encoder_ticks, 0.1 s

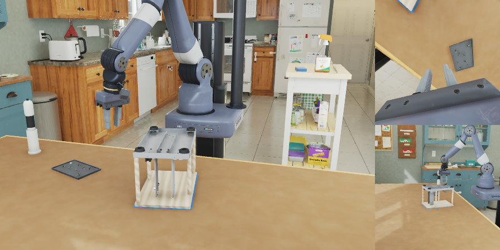R joints 26 33 101 -13 46 -85, 400 -203 154, -7 -15 -99, 93 -36 -1, 31. Torso joints 512. Base. Camera 1422 394 484, -92 -29 -28, -30 95 0
2338,2420,3201,1898,2574,1081,31,512,0,0,2048

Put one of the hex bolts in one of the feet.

2367,2500,3155,1834,2528,1064,27,512,0,0,2048
